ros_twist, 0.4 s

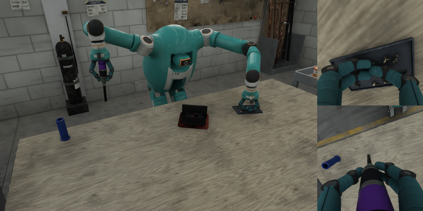R 381 -570 289, 1 0 -100, 26 97 0, 22, tips 0 -21 145, 12 17 145, -12 20 145. L 581 218 3, -7 15 -99, -65 -76 -7, 0, tips 0 6 128, 12 -6 129, -12 -4 129. Base. Camera 1411 -722 664, -81 35 -47, 41 91 -3

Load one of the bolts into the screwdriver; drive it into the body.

right_twist: {linear: {x: 0.000, y: 0.000, z: 0.000}, angular: {x: 0.00, y: 0.00, z: 0.00}}
right_gripper: {position: 0.008}
right_thumb: {thumb_x: 0.000, thumb_y: 0.000, thumb_z: 0.000}
right_index: {index_x: 0.000, index_y: 0.000, index_z: 0.000}
right_middle: {middle_x: 0.000, middle_y: 0.000, middle_z: 0.000}
left_twist: {linear: {x: -0.003, y: 0.000, z: 0.049}, angular: {x: 0.00, y: 0.00, z: 0.00}}
left_gripper: {position: 0.000}
left_thumb: {thumb_x: 0.000, thumb_y: 0.000, thumb_z: 0.000}
left_index: {index_x: 0.000, index_y: 0.003, index_z: 0.001}
left_middle: {middle_x: 0.000, middle_y: 0.000, middle_z: 0.000}
cmd_vel: {linear: {x: 0.000, y: 0.000}, angular: {z: 0.000}}
